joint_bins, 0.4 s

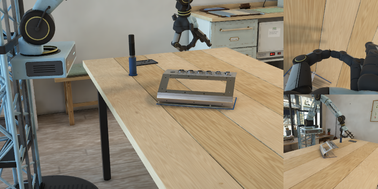R joints -9 34 16 103 6 32 -6, 701 311 162, 10 26 -96, 91 36 19, 0, tips 0 -12 158, 30 110 168, 0 8 160, -30 110 168. Torso joints 464. Camera 408 -1680 579, 3 95 -31, 100 -4 -3

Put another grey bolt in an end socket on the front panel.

157 130 132 125 128 131 100 0 128 128 128 128 128 128 128 128 128 128 128 128 128
